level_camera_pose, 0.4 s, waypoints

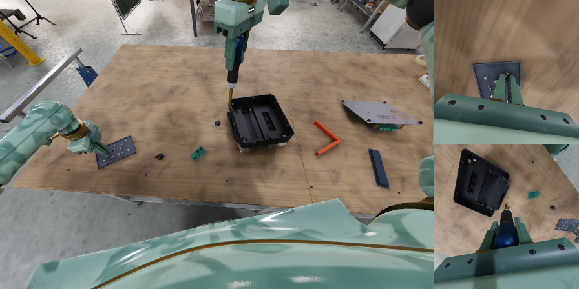R 46 213 378, -1 100 1, -66 0 -76, 34. L -465 519 279, 0 100 -1, -23 1 97, 8. Base. Head -11 59. Camera 538, 0 86 51, 100 0 0
R511553345499600501434500424034 L384630320500600499477501597008 B500500500 E500500

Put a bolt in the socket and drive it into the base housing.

R511553345499600501434500424000 L384631320500600500477500597009 E500499
